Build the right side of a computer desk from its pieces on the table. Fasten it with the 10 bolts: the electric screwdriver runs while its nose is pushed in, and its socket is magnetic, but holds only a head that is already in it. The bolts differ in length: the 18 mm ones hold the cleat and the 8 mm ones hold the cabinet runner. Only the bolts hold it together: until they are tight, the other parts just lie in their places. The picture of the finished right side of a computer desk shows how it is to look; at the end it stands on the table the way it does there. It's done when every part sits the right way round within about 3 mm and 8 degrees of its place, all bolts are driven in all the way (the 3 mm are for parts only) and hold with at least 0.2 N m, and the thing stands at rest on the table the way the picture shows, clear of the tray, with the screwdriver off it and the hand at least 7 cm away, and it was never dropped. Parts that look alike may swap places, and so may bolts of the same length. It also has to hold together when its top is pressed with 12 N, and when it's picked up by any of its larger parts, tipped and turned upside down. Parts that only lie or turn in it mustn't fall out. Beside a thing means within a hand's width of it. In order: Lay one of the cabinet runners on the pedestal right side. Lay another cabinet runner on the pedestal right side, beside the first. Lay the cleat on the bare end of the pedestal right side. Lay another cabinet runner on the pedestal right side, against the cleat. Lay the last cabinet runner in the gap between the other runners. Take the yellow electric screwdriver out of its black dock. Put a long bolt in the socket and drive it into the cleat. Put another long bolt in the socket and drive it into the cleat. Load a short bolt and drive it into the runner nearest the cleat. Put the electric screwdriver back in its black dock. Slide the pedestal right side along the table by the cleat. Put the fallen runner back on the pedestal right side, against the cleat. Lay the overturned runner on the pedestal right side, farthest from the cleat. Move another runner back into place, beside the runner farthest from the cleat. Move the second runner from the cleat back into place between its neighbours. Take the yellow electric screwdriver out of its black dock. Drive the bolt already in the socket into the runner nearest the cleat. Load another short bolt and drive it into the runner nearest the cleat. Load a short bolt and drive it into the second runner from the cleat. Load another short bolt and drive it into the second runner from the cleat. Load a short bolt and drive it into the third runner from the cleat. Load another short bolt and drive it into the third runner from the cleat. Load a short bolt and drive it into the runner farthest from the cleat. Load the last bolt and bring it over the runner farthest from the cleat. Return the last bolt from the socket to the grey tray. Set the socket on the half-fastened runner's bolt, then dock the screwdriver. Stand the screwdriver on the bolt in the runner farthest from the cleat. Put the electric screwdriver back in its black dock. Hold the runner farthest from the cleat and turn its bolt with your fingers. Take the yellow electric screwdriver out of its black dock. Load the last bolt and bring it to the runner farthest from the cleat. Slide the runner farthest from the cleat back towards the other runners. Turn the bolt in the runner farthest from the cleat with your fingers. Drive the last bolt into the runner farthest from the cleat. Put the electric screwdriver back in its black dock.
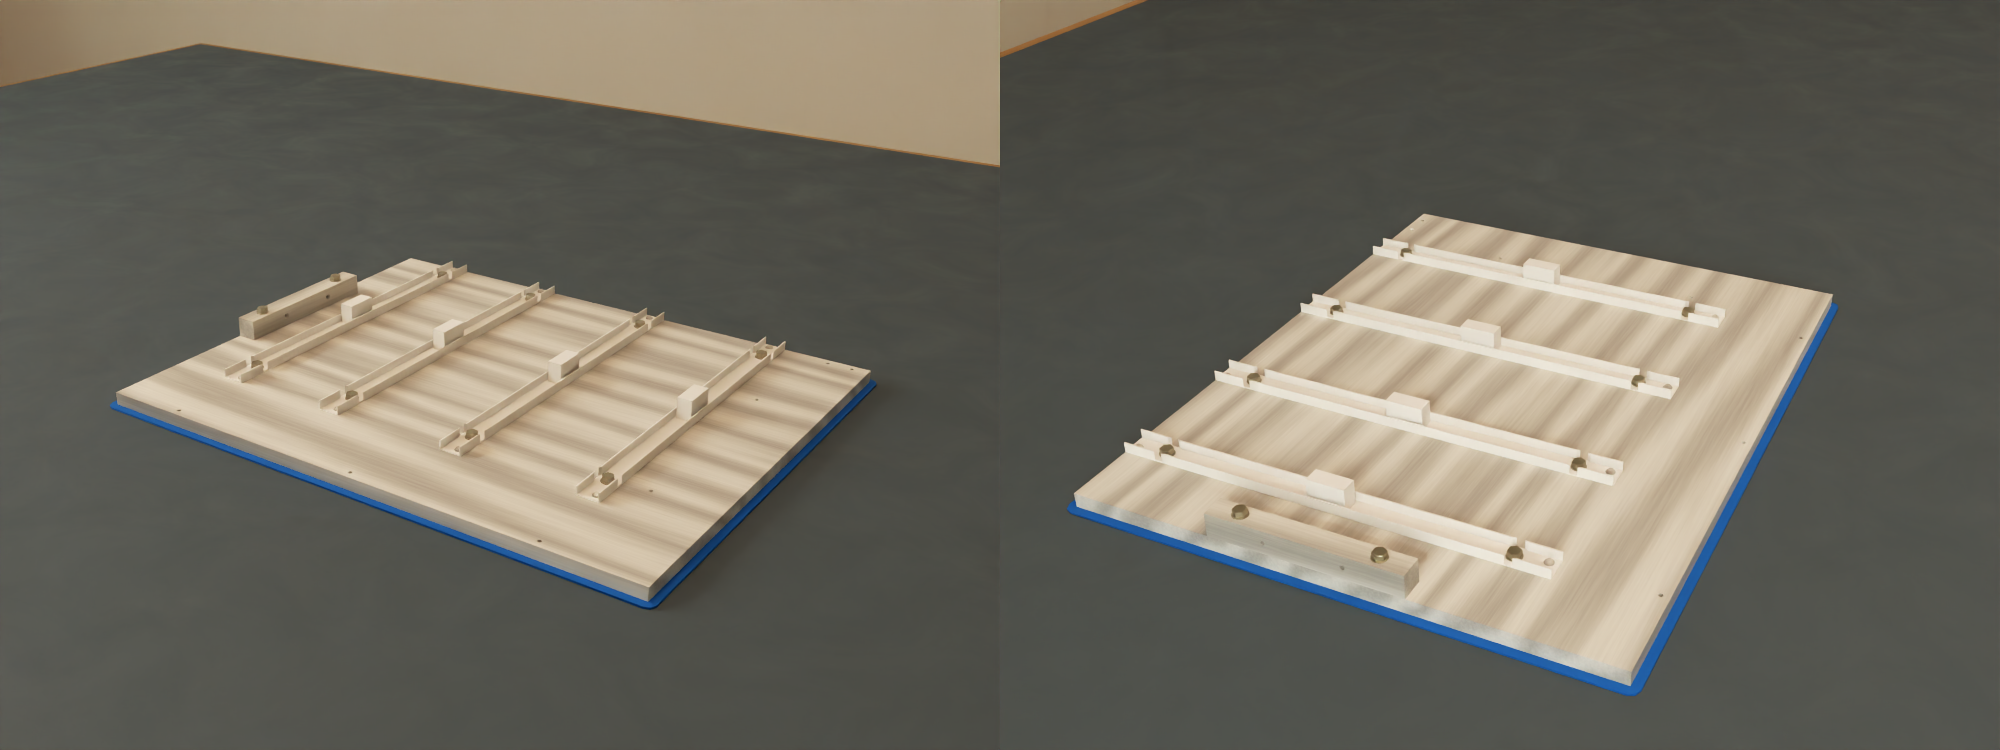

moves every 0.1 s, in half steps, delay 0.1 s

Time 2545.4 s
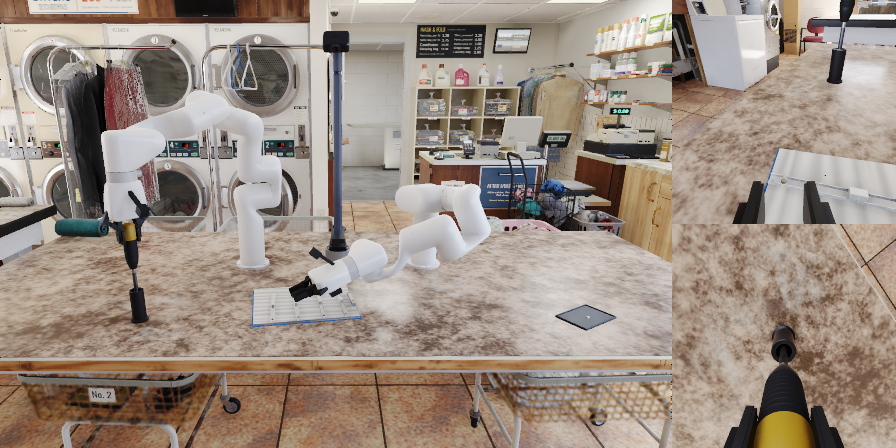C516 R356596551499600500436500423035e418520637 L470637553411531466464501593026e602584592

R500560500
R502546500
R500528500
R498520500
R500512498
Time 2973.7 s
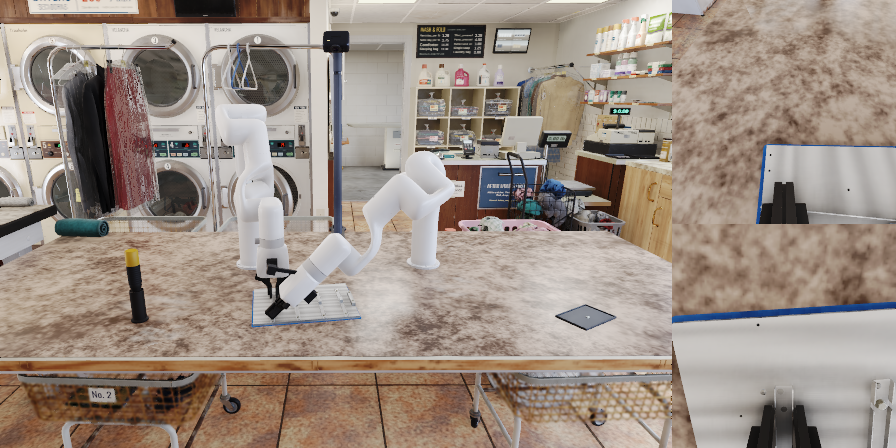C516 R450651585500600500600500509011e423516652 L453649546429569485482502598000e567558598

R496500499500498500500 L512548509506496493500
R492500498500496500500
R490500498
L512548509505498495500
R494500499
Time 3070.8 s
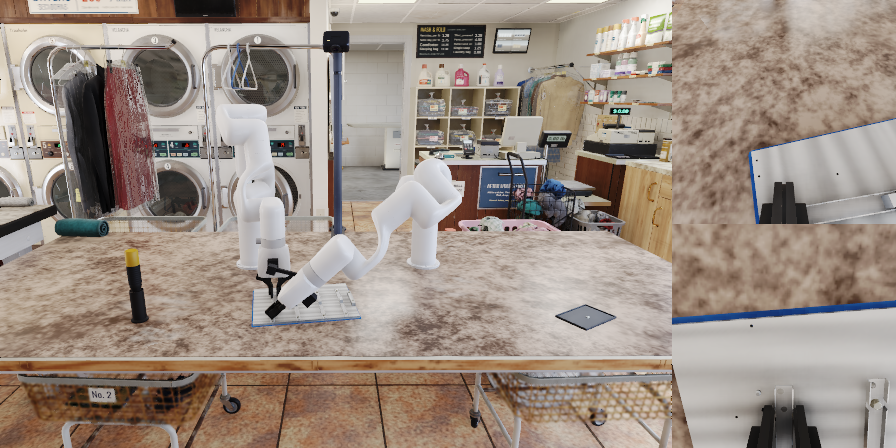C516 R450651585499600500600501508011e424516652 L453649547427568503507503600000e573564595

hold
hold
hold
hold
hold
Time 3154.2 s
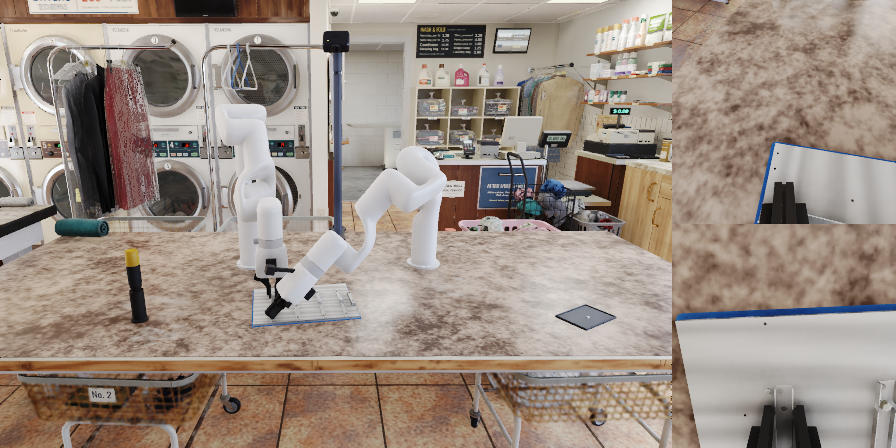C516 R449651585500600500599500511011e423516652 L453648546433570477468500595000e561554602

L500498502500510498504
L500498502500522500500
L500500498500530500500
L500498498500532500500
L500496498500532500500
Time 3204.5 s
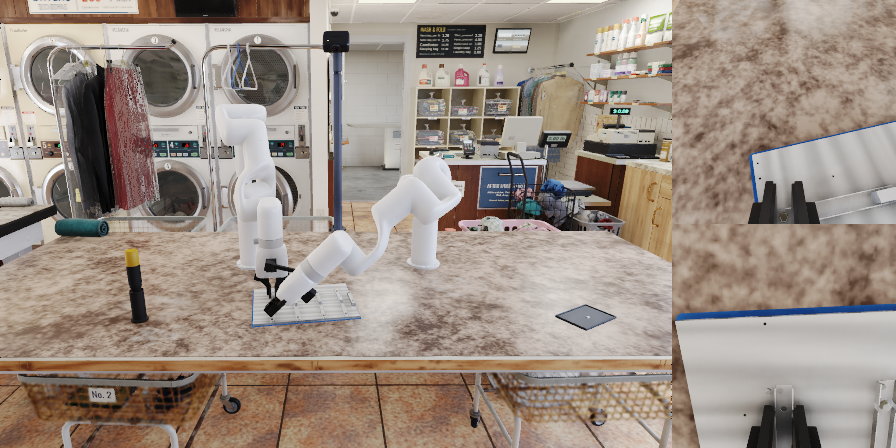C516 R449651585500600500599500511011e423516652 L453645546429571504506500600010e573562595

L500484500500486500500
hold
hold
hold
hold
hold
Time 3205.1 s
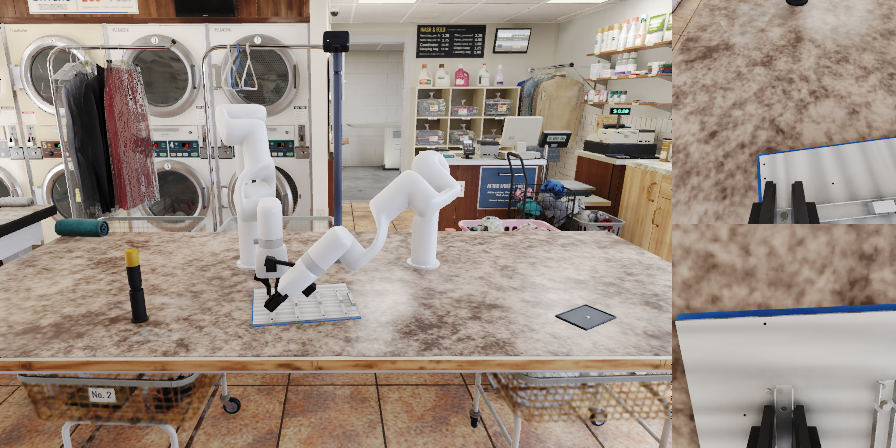C516 R449651585500600500599500511011e423516652 L453642547429571498498500600010e572557597

hold
hold
hold
hold
R500500500500498500500
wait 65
R500498500
R500496500502500500500
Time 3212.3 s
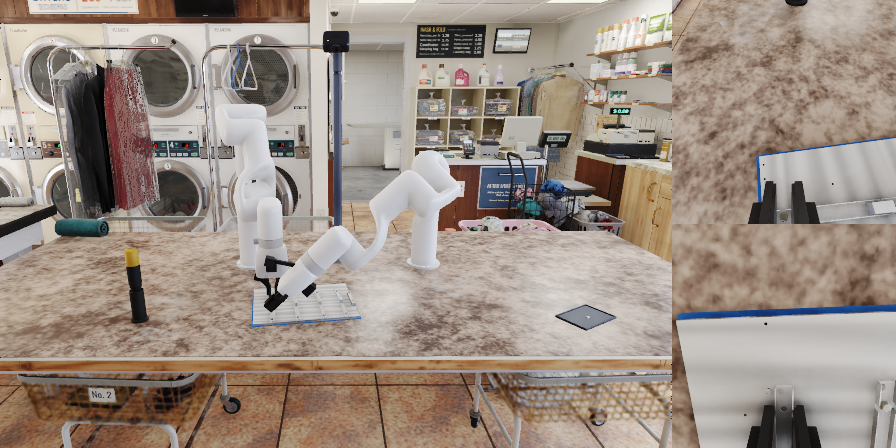C516 R449651585500600500599500512011e423516652 L453642547429571498498500600010e572557597

hold
hold
R500498500
hold
R500500500500500500500
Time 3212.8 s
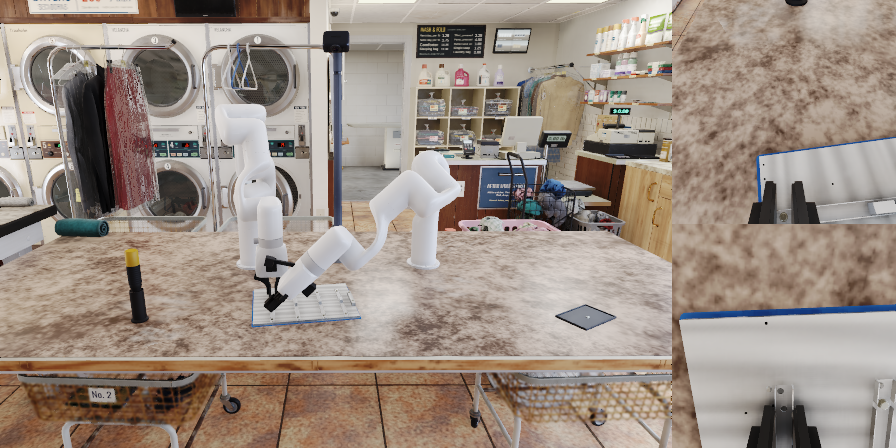C516 R449650585500600502599500512011e423516652 L453642547429571498498500600010e572557597

R500500500
hold
hold
hold
hold
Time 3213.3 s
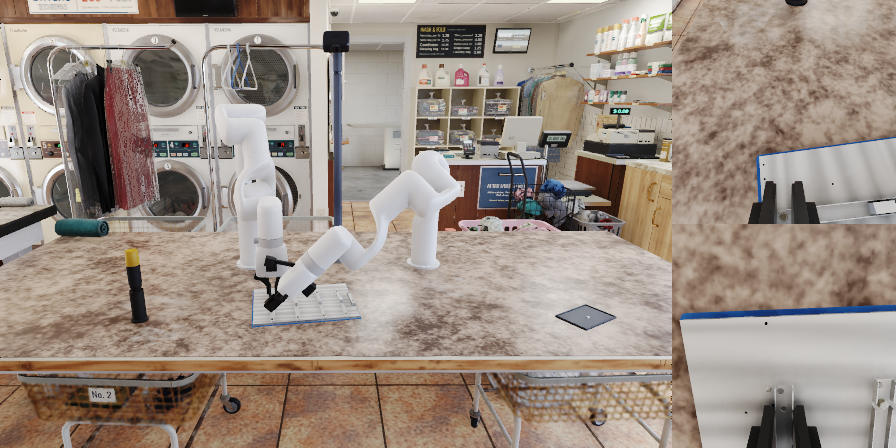C516 R449650585500600502599500512011e423516652 L453642547429571498498500600010e572557597

hold
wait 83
R498500500
R498500500500498500500
R496500499
R496500499500498500500
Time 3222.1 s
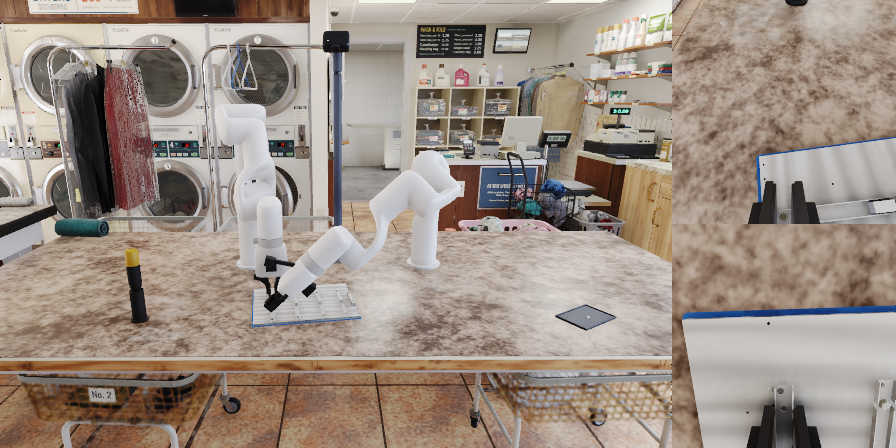C516 R449650585500600502599500512011e423516652 L453642547429571498498500600010e572557597

R496500499500498500500
R496500499500498500500
R496500499500498500500
R496500499500498500500
R498500500500498500500
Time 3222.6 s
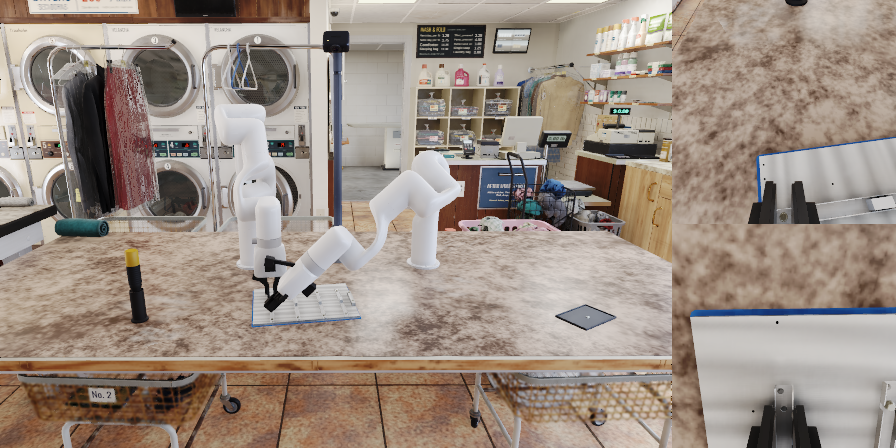C516 R447650584500600502599500515011e422516652 L453642547429571498498500600010e572557597

R498500500500498500500
R498500500
hold
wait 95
R500502500
hold
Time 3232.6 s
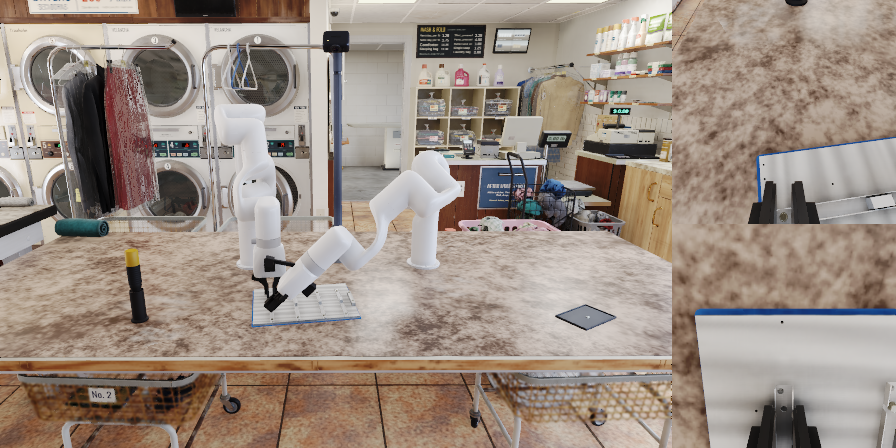C516 R447650584500600502599500516011e422516652 L453642547429571498498500600010e572557597

R500502500498500500500
hold
R500502500
hold
R500502500498500500500
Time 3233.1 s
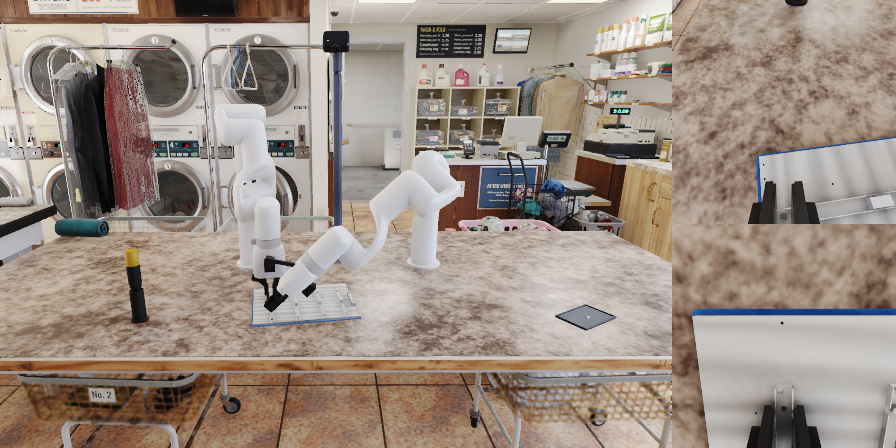C516 R447651584500600501599500516011e423516652 L453642546429571498498500600010e572557597

R500502500
hold
R500504500
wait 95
R500502500
hold
R500500500500500500515
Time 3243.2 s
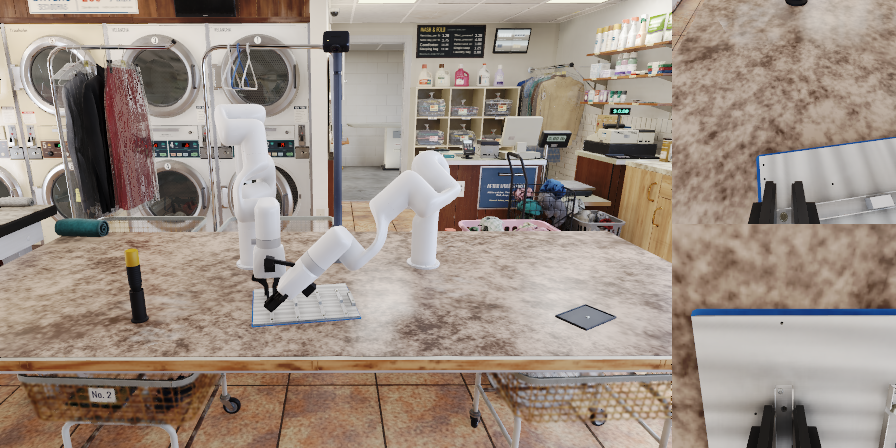C516 R447651584500600500599500516011e423516652 L453642547429571498498500600010e572557597

hold
hold
hold
hold
hold
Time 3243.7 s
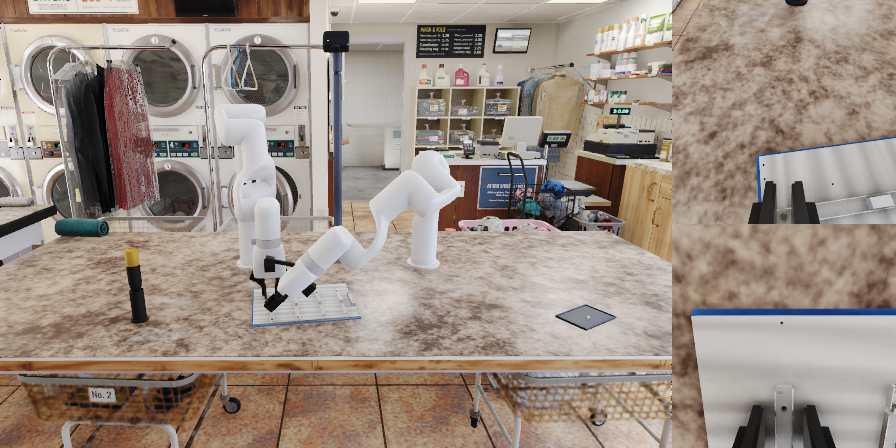C516 R447651584500600500599500516026e423516652 L453642547429571498498500600010e572557597

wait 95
R500496500 L500494500
R500478500 L502478500
R498454500500502500523 L513462499502498499503
R487432495500510500500 L546462499509492496500
R472418489502520500533 L582472500515486491500
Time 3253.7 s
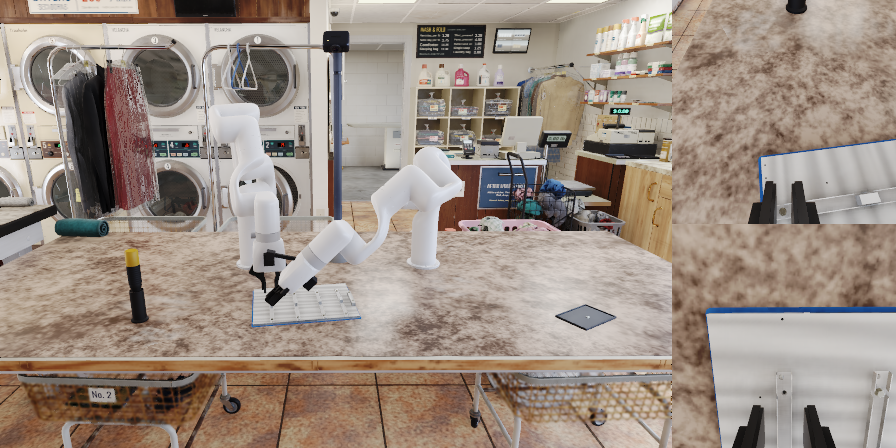C516 R447644584500600500599500514027e417515656 L455637547430571498497499600011e573554599

R457410483502532500500 L601480499517484490495
R447414482502540500500 L599482507519486490500
R441418479502546500500 L604488506519484490500
R436418478502550500500 L609488503519482490500
R434424477502550500500 L604492506521484491500
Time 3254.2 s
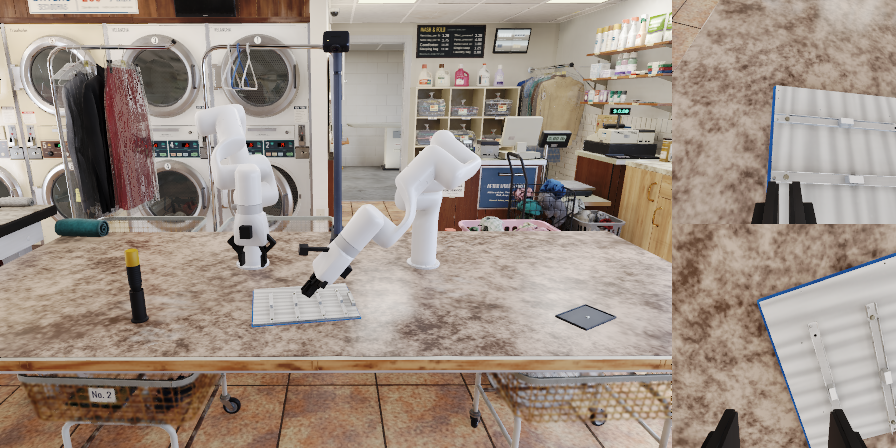C516 R433621580501600500598499480059e401517671 L482631547436577499480485597007e588541607

R431428472502554500500 L604492504519484490500
R429432472502556500500 L605492502519484490500
R421432470502558500500 L608494505519482488500
R421438472502558500500 L606494504517482488500
R421446470502562500500 L604494506517482490500
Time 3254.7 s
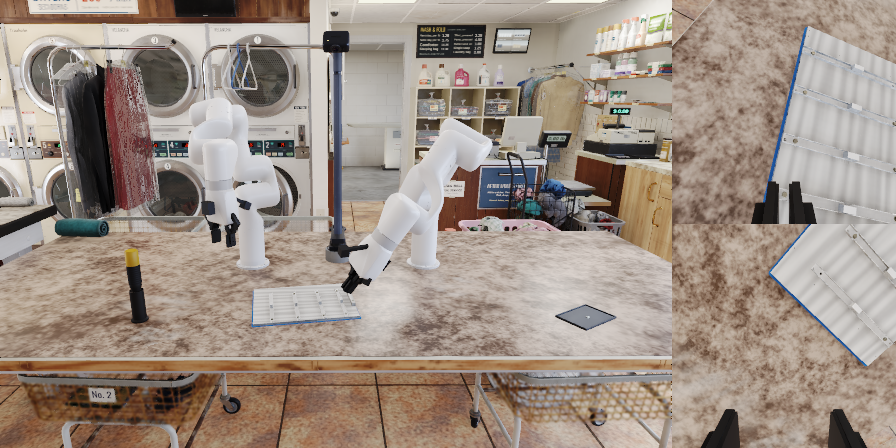C516 R414602572501600500575499434059e401518676 L511629548444583502462472588007e598531619

R415452468500566500500 L607496502517482490500
R413460468500566502500 L605498502517482490500
R409468467501568502500 L604498504517482488500
R413476468502564500500 L598498504515482489500
R421488472500560500500 L580500504513486491500
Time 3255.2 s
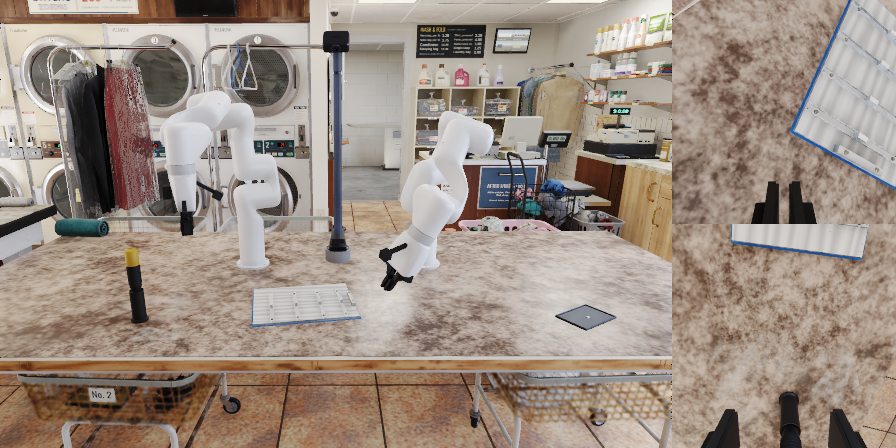C516 R390591564501600500521500402059e407516670 L539628549452587506444464575007e601524631

R430494474500554500500 L563500504510490492500
R441502479500544500500 L559500503508490494500
R447504480500538502500 L566500500508488494500
R439512479500544502500 L582504500511484490500
R432520475500552500500 L597504500513482489500
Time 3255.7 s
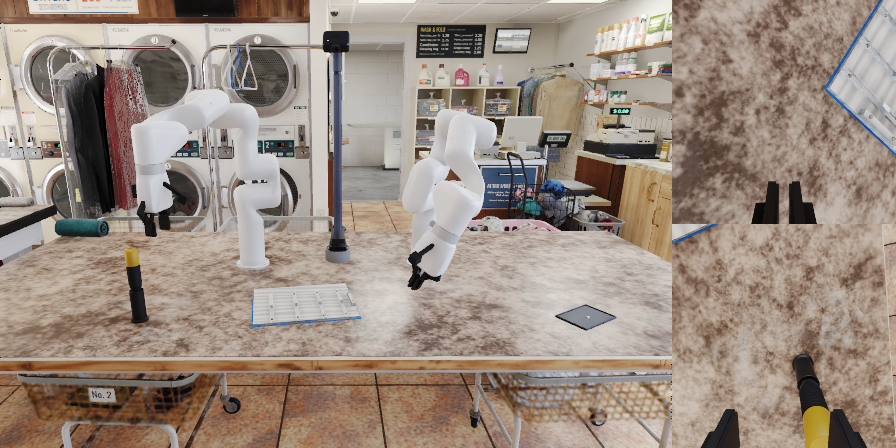C516 R373590557501600500475500403059e412515657 L558629550457590508433462564007e600522636

R428528476498554500500 L603502501513480489500
R438530476498546500500 L606504504514480487500
R455524482500532502500 L604506504514480487500
R469516490500522502500 L606510504511478488500
R487508495 L606510504511478488500
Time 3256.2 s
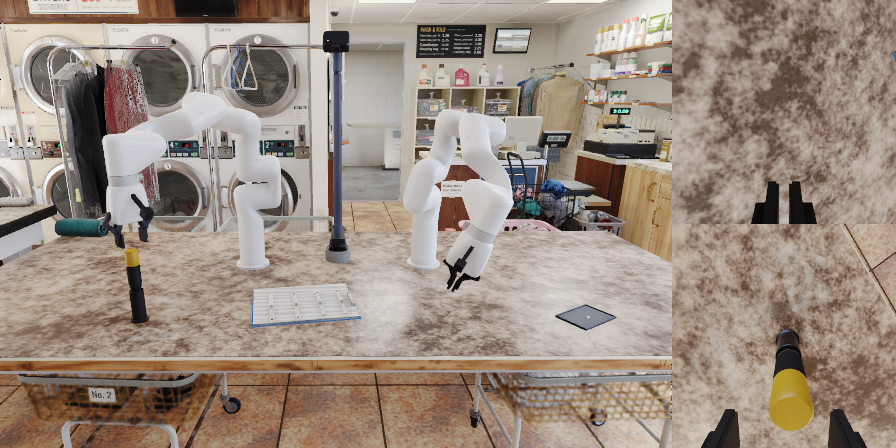C516 R357597552500600500439500421059e415519640 L586630550465593511418464545007e602522638

L607510502512480486500
L603510501510480486500e531514491
R500500500500500500500 L602514503509478488500
L604514504509478488500
R500500500 L602514505510480486500
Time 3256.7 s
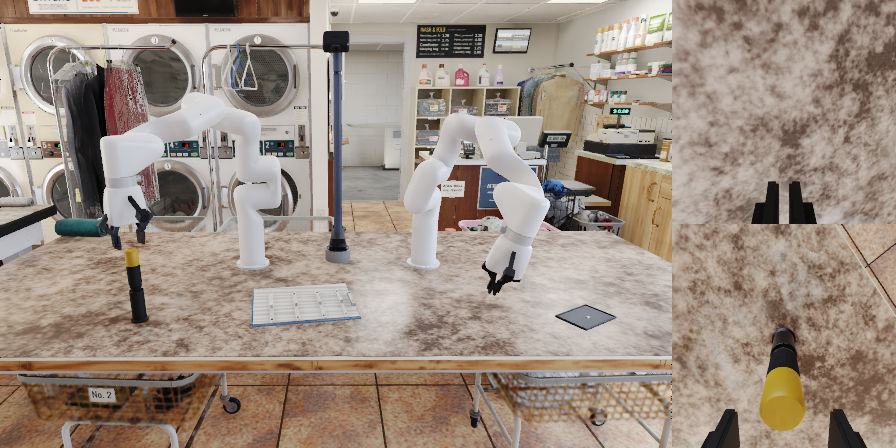C516 R355597551500600500437500423059e415519638 L618634551474596514407472522007e611526635

L600516503508480485500
L605518502508478485500
L602520503507478487500
L601518501508480485500
L606520504508478485500
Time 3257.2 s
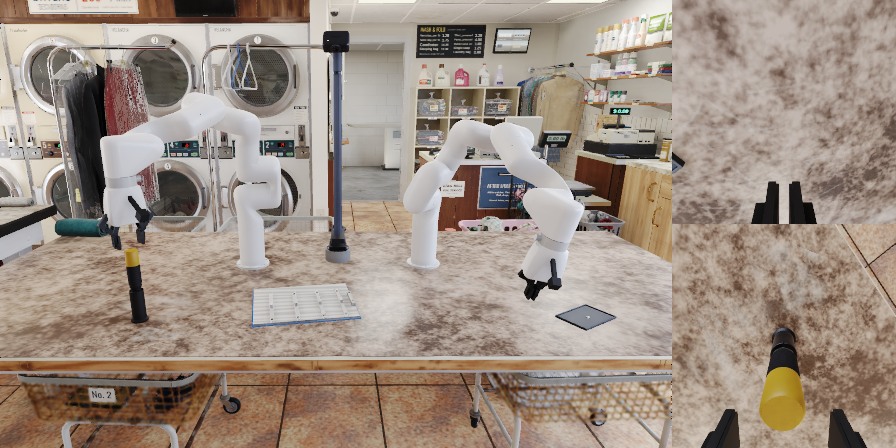C516 R356597551500600500437500423059e415519638 L643638552482597516402482503007e617531632

L600520503505478487500
L602522503506478485500
L599524500506480485500
L584520501503484486500e529538483
L574518502503486488500
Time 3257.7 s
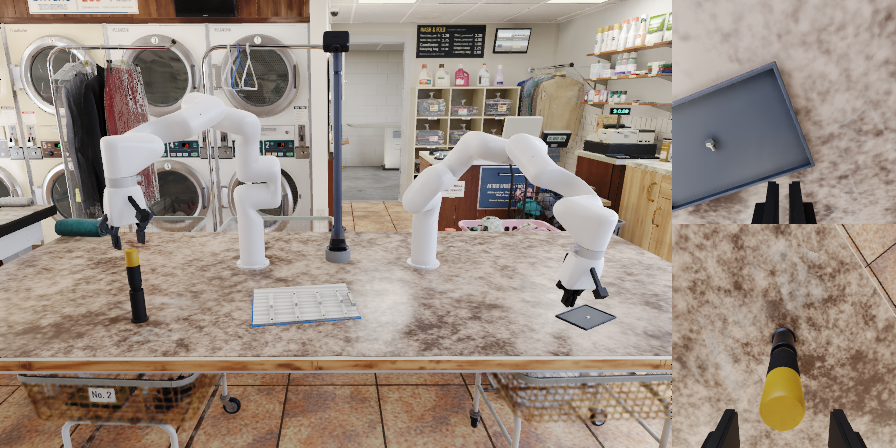C516 R356597551500600500437500423059e415519638 L671644553491598520402495482007e625540625

L553514501502488492500
L531508500501492496500
L515502500
hold
hold
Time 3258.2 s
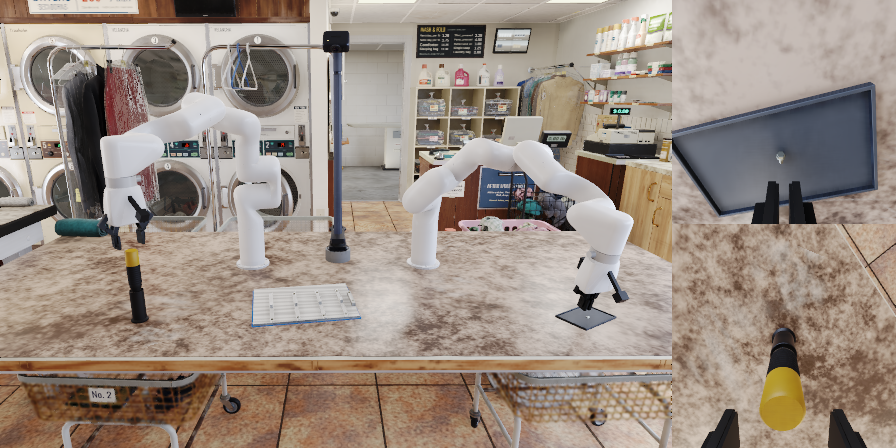C516 R356597551500600500437500423059e415519638 L681646553494598520403500474007e629546623

hold
L500498498
hold
L500500500
hold
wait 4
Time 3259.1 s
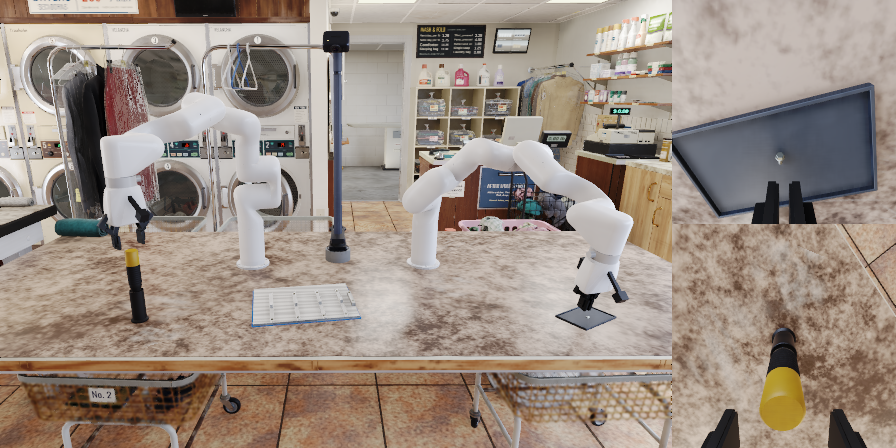C516 R356597551500600500437500423059e415519638 L681646553494598520403500475007e629546623

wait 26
R500502500
R500516500
R502534500e509504490
R502542500
R500536500
R500528502
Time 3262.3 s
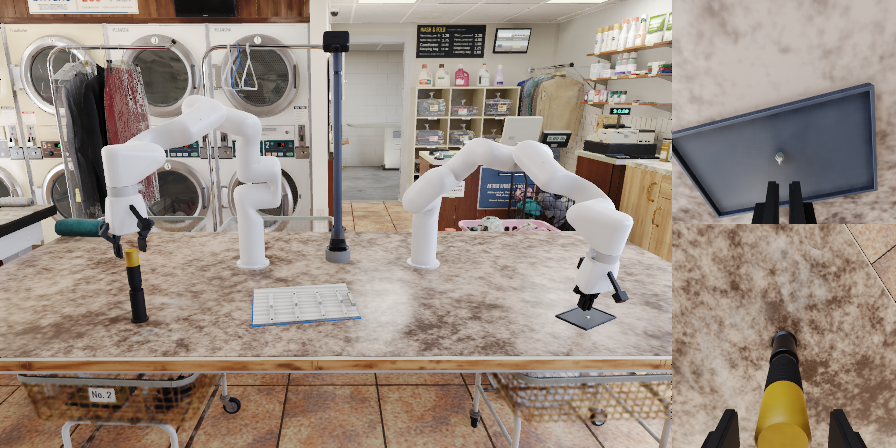C516 R356604551500600500437500423059e417520636 L681646553494598520403500475007e629546623

R502522500
R500520500
R500520502
R502520500
R500516498
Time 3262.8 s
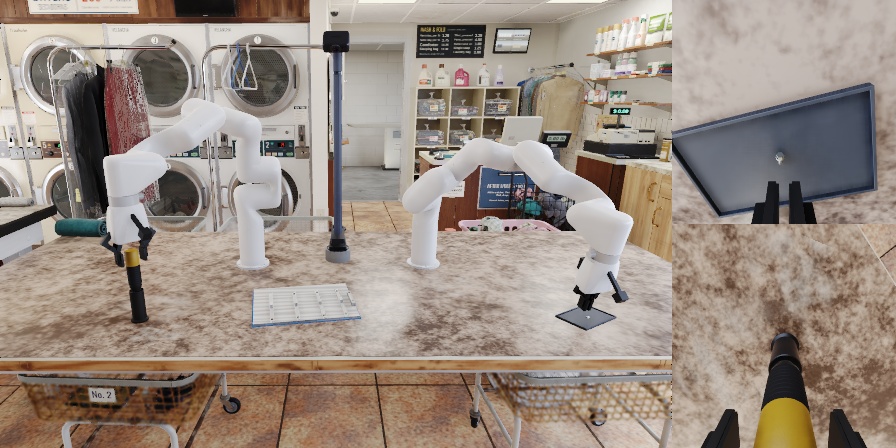C516 R356610551501600500437500423059e417521635 L681646553494598520403500475007e629546623

R500512502
R500506500
hold
R500502500
R500500500500500500460
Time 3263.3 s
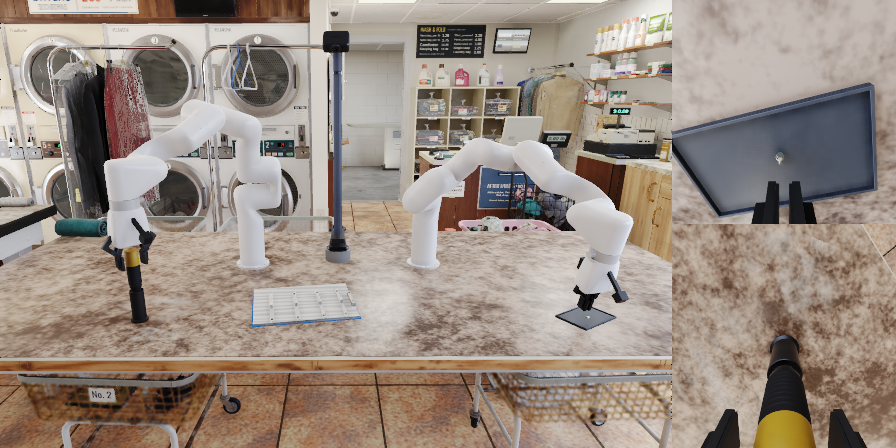C516 R356613551500600500437500423059e417521634 L681646553494598520403500475007e629546623

R500500500500500500460
R500500500500500500460
R500500500500500500460
R500500500500500500460
R500500500500500500461
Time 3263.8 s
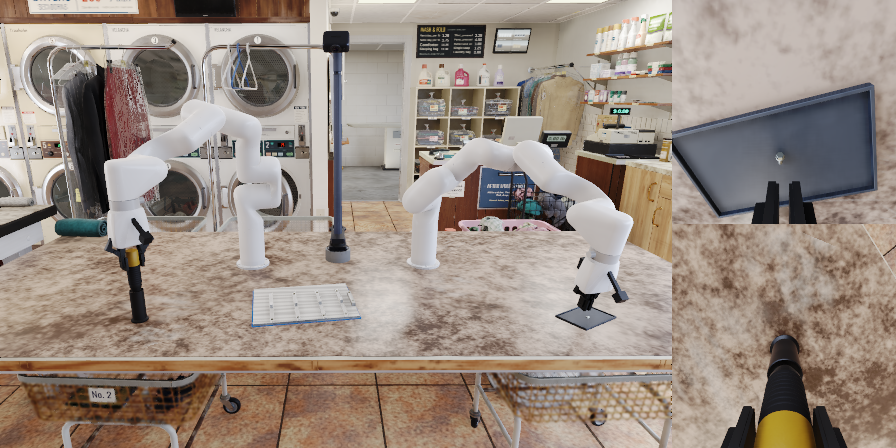C516 R356613551500600500437500423035e417521634 L681646553494598520403500475007e629546623

hold
hold
hold
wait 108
L500508500500498498500
L501518502
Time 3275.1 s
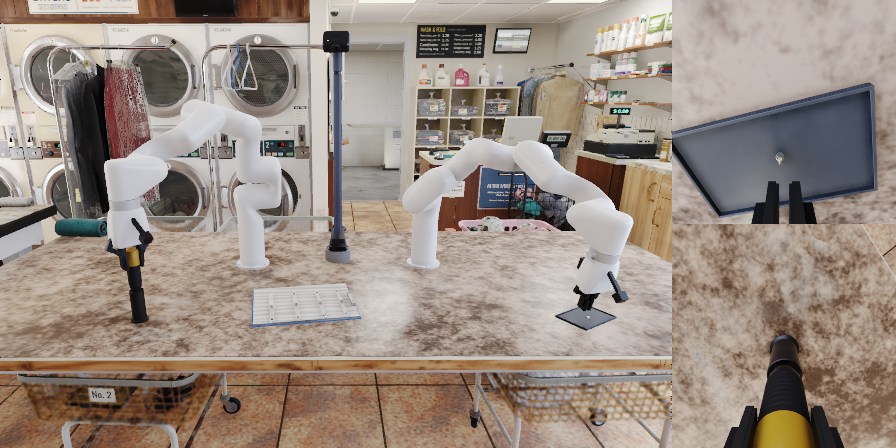C516 R356613551500600500437500423035e417521634 L681646553495598520403500474007e629546623

L500522502500498500500
L501516502
L502510500
L502510500
L502510500
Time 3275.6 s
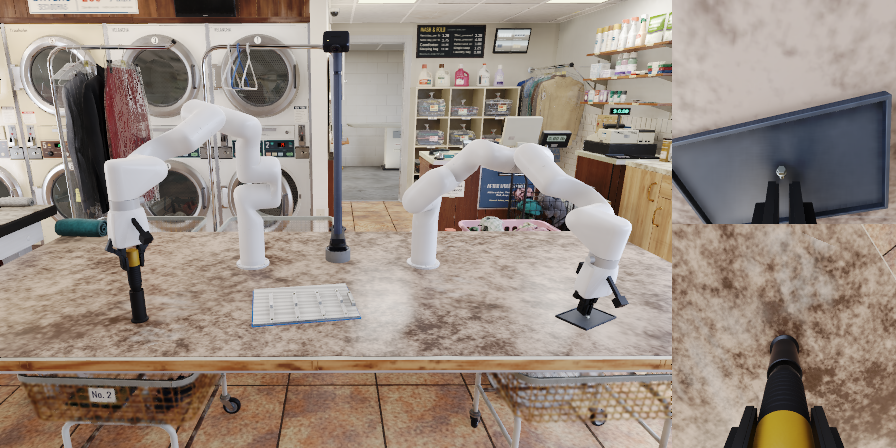C516 R356613551500600500437500423035e417521634 L681650553495598520404500473007e630548622

hold
L500502500
L500502500
hold
L500502500500498500495
hold
L500502500500500500500
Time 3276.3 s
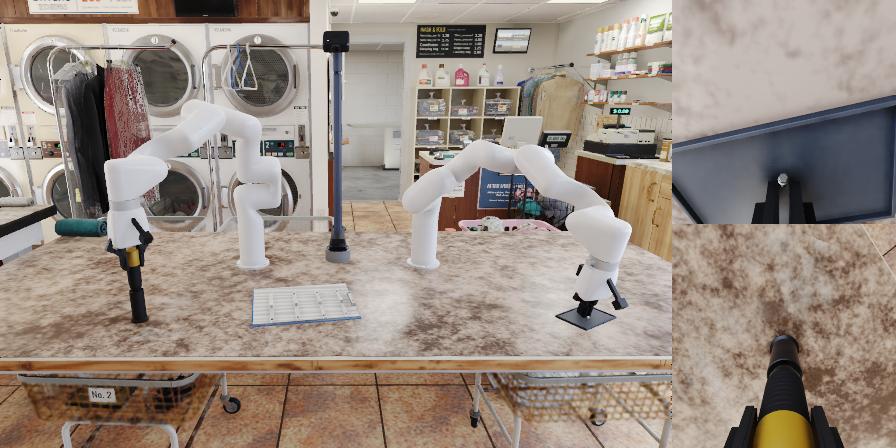C516 R356613551500600500437500423035e417521634 L682652553495598520404500472004e630548622

hold
L500502502
hold
hold
hold
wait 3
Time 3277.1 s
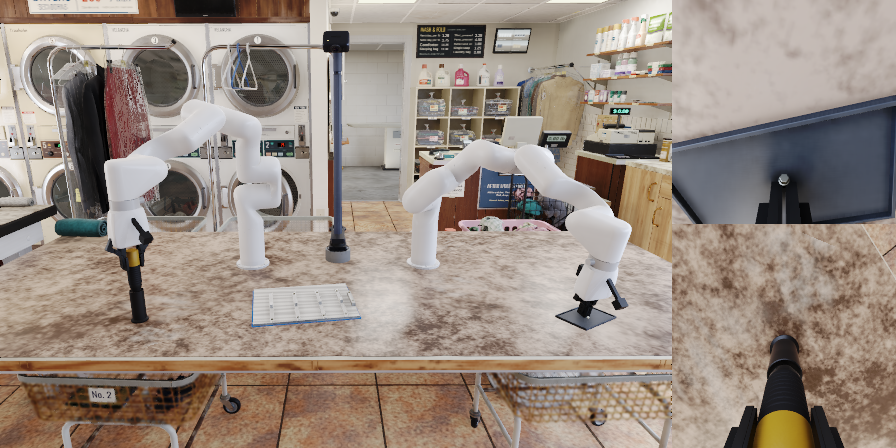C516 R356613551500600500437500423035e417521634 L682652553495598520404500473002e630548622

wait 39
R500494500 L500496500
R500476500 L498478501
R500450500 L485460500498504501500
R498422500 L452456500492514506500
R499408498 L418470508491522512500
R499404498 L400478512490526516500
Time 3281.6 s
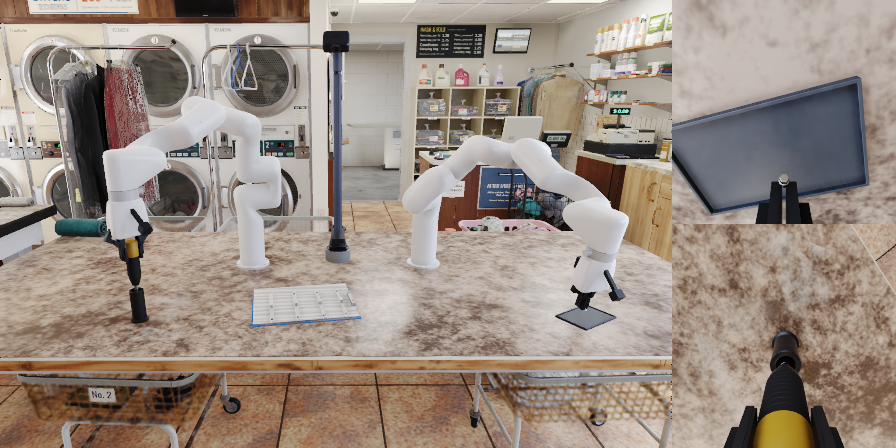C516 R356604552501600500437500423035e416520637 L677645554493598518403498477002e627542625

R510410501500502498500 L398476511488528515500
R545428503501510494500 L398480513486528515500
R580446502504514491500 L394482512486528515500e466458543
R601464501507514489500 L398482511484526515500
R601472501507516489500 L400486512486526515500
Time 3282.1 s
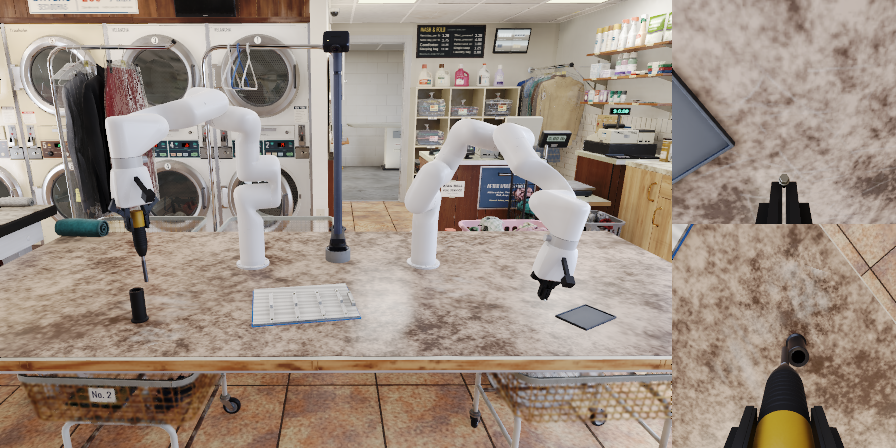C516 R368583552505600502431505427035e415517645 L647639557483598509402483507002e616527638

R605476500507518487500 L398484511484528515500
R605482500509518488500 L396486511483528512500
R603484501509518490500 L400488514483526512500
R607484502507518487500 L393488514483528512500
R608490505509516488500 L398488513481526510500
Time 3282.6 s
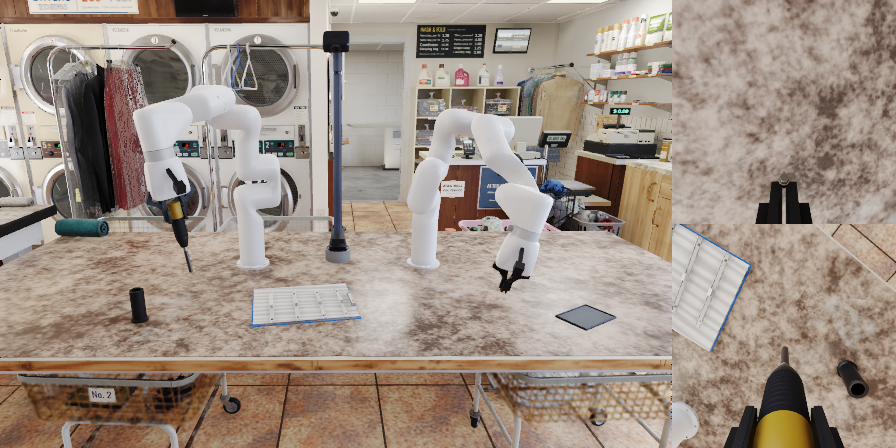C516 R393578552515599507422516440035e416516650 L621635561474597500409475532002e605520645

R598494504509516490500 L400490512481526510500
R592494503509514490500 L398492513481526512500
R572496502508512492500 L396494513481526510500
R549498500505510495500 L398494511479526509500
R542498498503508495500 L396494513477526509500
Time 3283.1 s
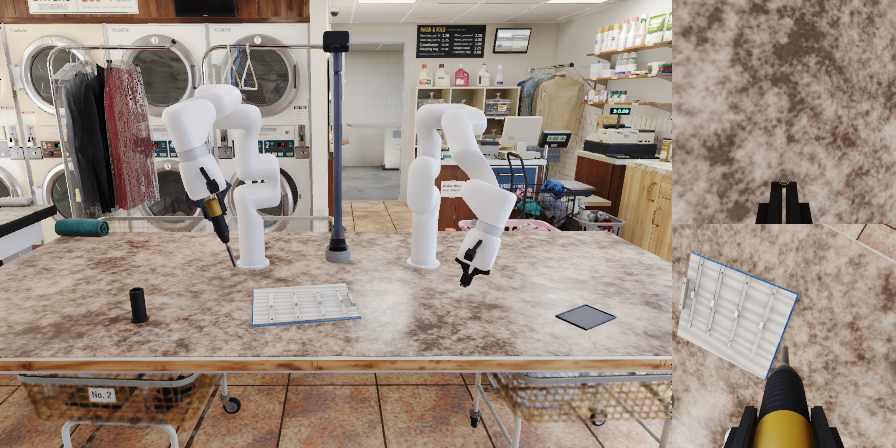C516 R420577553526596512416528454035e417516651 L590633565463593490424476561002e582516653

R544498499503508495500 L400496512478524507500
R558502500506508493500 L409498510480522505500e450504527
R581506504508512492500 L423498510484520506500
R594508505510514492500 L438498509486516505500
R600506503511516490500 L443498506486514505500
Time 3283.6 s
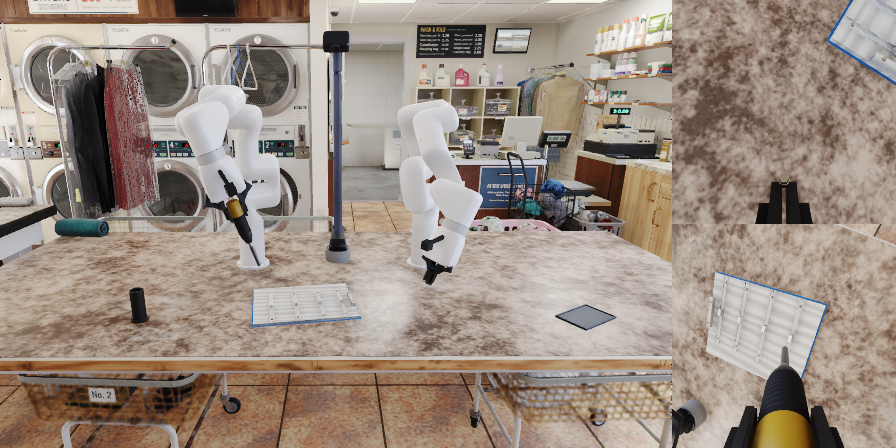C516 R434578554532594515414535462035e418516651 L567632567456588483439485578002e571516659

R602510503513516491500 L436500507486514505500
R602512503513516491500 L419502509483518504500
R604514504513516491500 L407502509479520503500e485502517
R602516503513516491500 L414502505481516503500
R600520503513516491500 L432502499487512503500
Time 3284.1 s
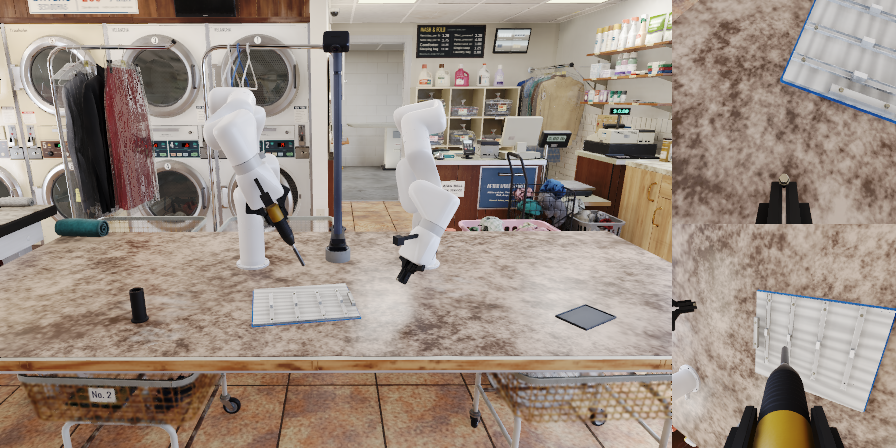C516 R462581554541589520413545480035e423517648 L547632570450584477453495588002e568516664

R598522504513516491500 L452500492493506502500
R598526502513514491500e535508482 L468500490
R600530503513514491500
R592528503512514493500
R579524499510512492500 L500500500
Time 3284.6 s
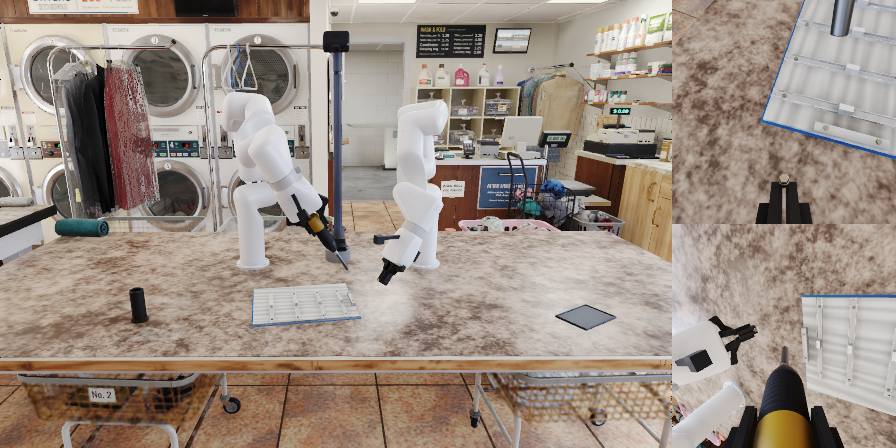C516 R490588556551583524415553499035e431519642 L535632568447581475457500591002e571516660

R563526504510508494500
R540522504505506495500
R520518503
R508508502
R501502502
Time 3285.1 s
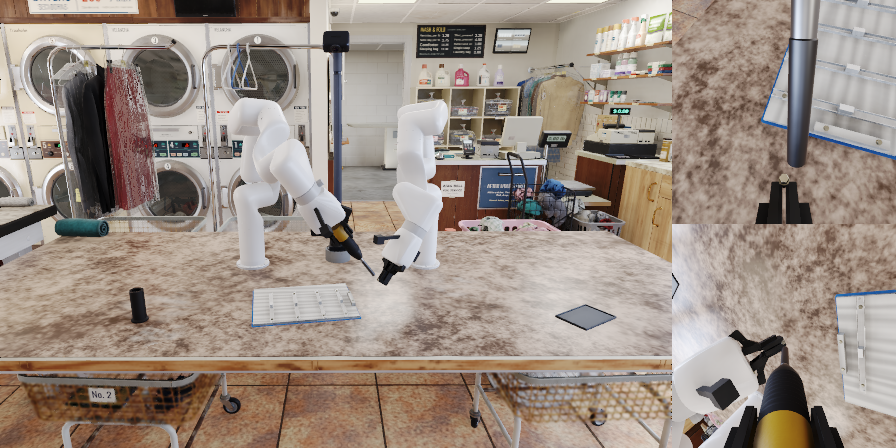C516 R505595556556579526418556508035e437521639 L535632568447581475457500590002e571516660

hold
hold
hold
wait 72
R500498498
R503502495
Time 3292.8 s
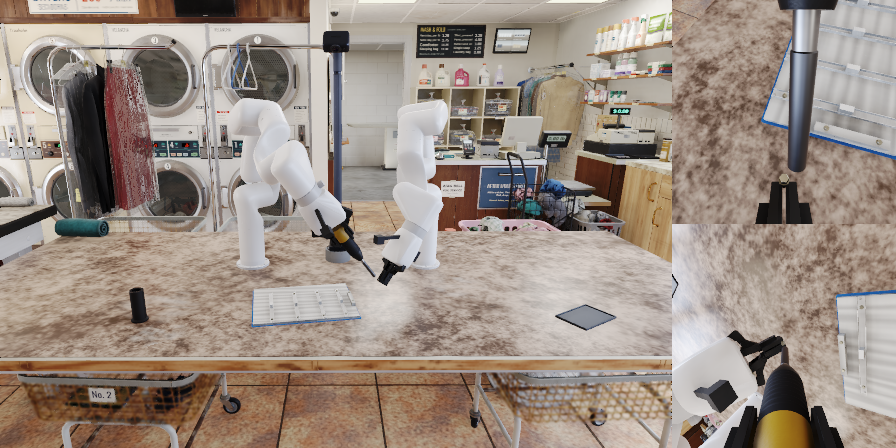C516 R505596557556579526418556508035e437521639 L535633568447581475457500590002e571516660

R504504493
R505506495
R507504496
R506506500
R504506501 L500498500
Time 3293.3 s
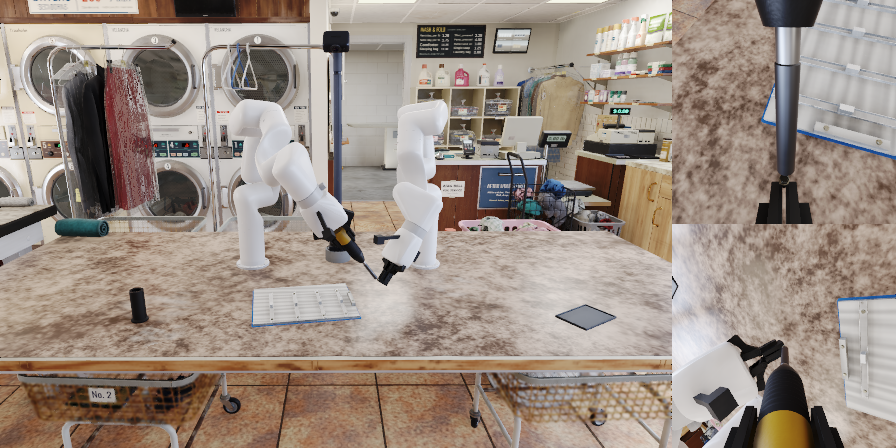C516 R507597555556579526418556508035e438522637 L535633568447581475457500590002e571516660

R503504503
R503502503
R505500503
R505498503
R507498504
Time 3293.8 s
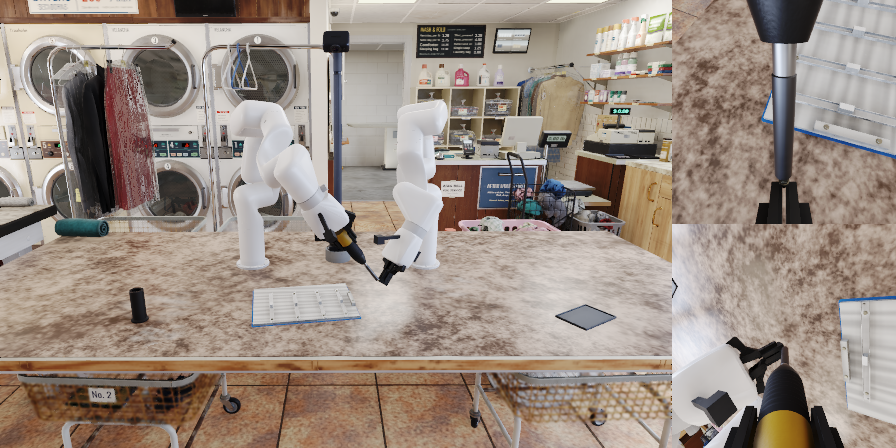C516 R507598556556579526418556508035e439522637 L536633568448581475457500590002e571516661

R507498504502504500500
R505500503511516505500
R503502503519526507500
R504502501521530507500
R504502501521530507500
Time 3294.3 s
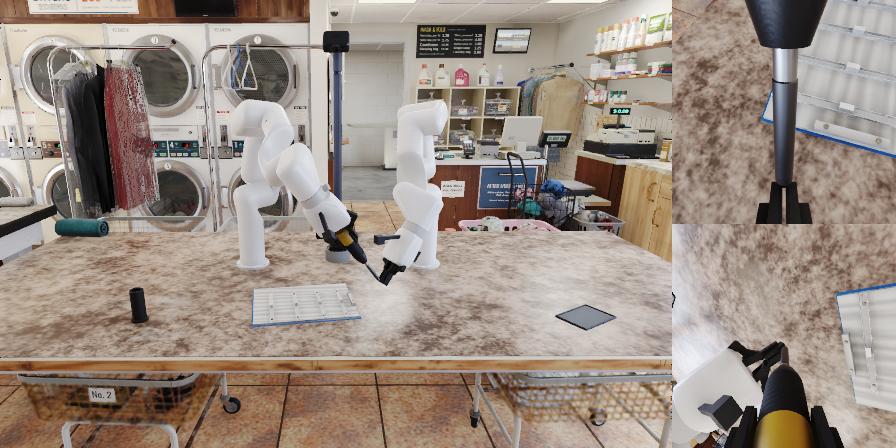C516 R508598556556579525417551524035e439522638 L536633568448581475457500590002e571516661

R504502501521530507500
R502502500523530508500
R503502503521530507500
R503502503521530507500
R503502503521530507500
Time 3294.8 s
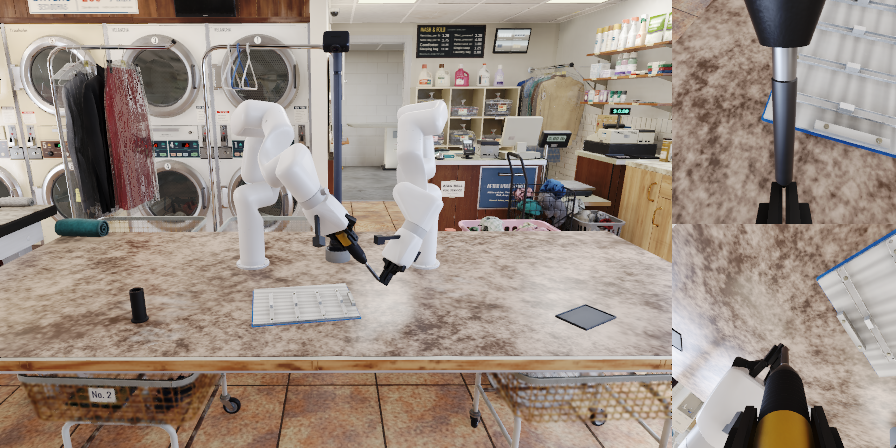C516 R508598556556579525423538552035e439522638 L536633568448582475457500590002e571516661

R504502501521530507500
R504502501523532508500
R504502501521530507500
R503502503521530507500
R503502503520530509500
